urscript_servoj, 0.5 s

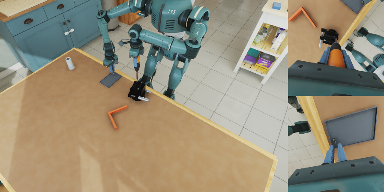R joints 60 50 -83 102 -112 78 -37, 427 -227 37, 0 1 -100, 100 0 0, 13. L joints 93 21 -83 94 -86 98 3, 451 43 271, 0 0 -100, -94 -35 0, 35. Torso joints 401. Base. Camera 1122 616 1019, -50 -39 -77, -61 79 0
servoj([1.0507, 0.8703, -1.4470, 1.7856, -1.9525, 1.3691, -0.6429]) # right
rq_move(225) # right
servoj([1.6290, 0.3644, -1.4491, 1.6335, -1.5068, 1.7145, 0.0590]) # left
rq_move(173) # left
set_torso([0.401])
set_base([0.000, 0.000, 0.0000])

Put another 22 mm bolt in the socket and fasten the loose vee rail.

servoj([1.0505, 0.8708, -1.4471, 1.7865, -1.9529, 1.3688, -0.6425]) # right
servoj([1.6152, 0.3662, -1.4588, 1.6409, -1.5206, 1.6998, 0.0624]) # left
rq_move(195) # left
set_base([0.000, 0.000, -0.0002])
